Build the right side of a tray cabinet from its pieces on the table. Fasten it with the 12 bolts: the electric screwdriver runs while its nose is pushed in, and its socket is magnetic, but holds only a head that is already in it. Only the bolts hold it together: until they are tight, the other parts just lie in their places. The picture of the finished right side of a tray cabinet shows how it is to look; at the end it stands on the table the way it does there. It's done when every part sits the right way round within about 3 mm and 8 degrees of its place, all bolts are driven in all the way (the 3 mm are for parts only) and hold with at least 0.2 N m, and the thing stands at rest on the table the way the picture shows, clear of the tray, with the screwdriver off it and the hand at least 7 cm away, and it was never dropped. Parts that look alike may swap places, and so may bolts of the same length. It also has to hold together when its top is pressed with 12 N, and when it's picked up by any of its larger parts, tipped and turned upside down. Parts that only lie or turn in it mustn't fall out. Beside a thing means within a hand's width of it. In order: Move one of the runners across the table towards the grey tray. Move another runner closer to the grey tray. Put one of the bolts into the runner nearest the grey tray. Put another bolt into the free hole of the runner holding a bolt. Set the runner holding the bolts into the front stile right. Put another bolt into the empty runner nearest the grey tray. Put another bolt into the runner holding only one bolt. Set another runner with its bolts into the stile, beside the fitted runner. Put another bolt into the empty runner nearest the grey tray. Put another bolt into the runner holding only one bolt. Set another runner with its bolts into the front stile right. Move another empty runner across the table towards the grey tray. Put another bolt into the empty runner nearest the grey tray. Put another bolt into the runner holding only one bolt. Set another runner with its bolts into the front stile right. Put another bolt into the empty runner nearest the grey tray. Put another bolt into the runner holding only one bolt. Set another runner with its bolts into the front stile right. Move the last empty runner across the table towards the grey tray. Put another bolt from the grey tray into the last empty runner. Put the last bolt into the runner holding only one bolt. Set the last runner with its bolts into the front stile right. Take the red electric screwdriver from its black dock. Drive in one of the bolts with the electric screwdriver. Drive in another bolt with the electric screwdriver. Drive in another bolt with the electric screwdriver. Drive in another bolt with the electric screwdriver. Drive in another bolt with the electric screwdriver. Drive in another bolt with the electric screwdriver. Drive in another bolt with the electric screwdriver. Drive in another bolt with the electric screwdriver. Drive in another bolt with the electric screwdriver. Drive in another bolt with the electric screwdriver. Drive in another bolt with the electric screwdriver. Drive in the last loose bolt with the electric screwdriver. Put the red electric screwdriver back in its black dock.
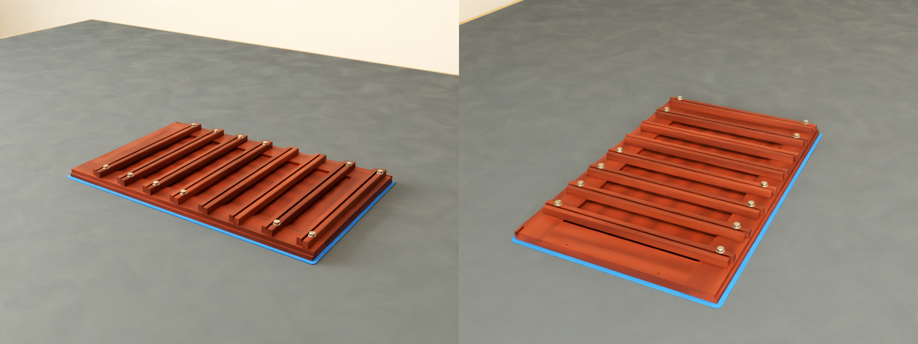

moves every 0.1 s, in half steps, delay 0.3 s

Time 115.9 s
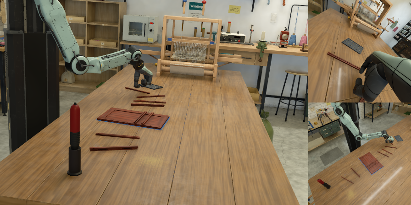C516 R489634775492599509564498576008t522537628i524576630m508553590r487548579e409589695

R512478406494516497500
R511478404496516498500
R511478404496518498500
R509478405496518498500
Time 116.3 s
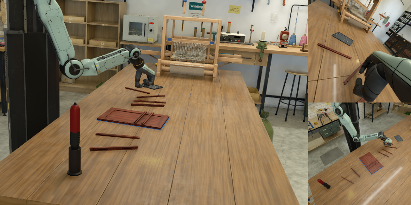C516 R493629754495600507573498568008t522537628i524576630m508553590r487548579e404592686

R508476404494518500500
R507476405494518500500
R504476405496518498500
R504476405496518498500
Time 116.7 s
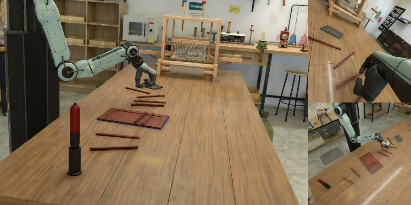C516 R496624733498600506582498558008t522537628i524576630m508553590r487548579e399595679

R504476408494518500500
R502478412494518500500
R500480422494516500500
R500484445496512498500
